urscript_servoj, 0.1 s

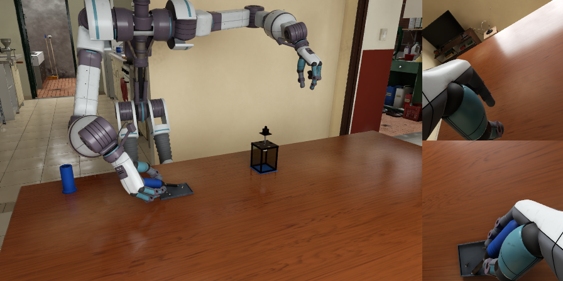R joints 43 12 -7 87 45 -96 55, 701 -105 50, -37 77 -52, 68 -16 -72, 17, tips 21 37 153, 33 76 154, 9 74 154. L joints 90 111 -81 118 76 -44 27, 477 648 294, 0 0 -100, -98 -18 0, 19, tips 21 -31 153, 23 -85 155, 8 -54 93. Torso joints 502. Base. Camera 1620 -302 522, -87 36 -33, 39 92 0
servoj([0.7437, 0.2172, -0.1235, 1.5255, 0.7910, -1.6776, 0.9562]) # right
rq_move(218) # right
set_thumb([0.021, 0.037, 0.153]) # right
set_index([0.033, 0.076, 0.154]) # right
set_middle([0.009, 0.074, 0.154]) # right
servoj([1.5731, 1.9337, -1.4072, 2.0658, 1.3191, -0.7682, 0.4661]) # left
rq_move(215) # left
set_thumb([0.021, -0.031, 0.153]) # left
set_index([0.023, -0.085, 0.155]) # left
set_middle([0.008, -0.054, 0.093]) # left
set_torso([0.502])
set_base([0.000, 0.000, 0.0000])

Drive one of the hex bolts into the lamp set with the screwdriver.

servoj([0.6982, 0.2128, -0.1005, 1.5839, 0.7720, -1.6466, 0.9973]) # right
rq_move(250) # right
set_thumb([0.025, 0.059, 0.145]) # right
set_index([0.031, 0.061, 0.149]) # right
set_middle([0.009, 0.066, 0.151]) # right
rq_move(216) # left
set_thumb([0.022, -0.030, 0.153]) # left
set_middle([0.008, -0.055, 0.092]) # left
set_base([0.000, 0.000, -0.0001])
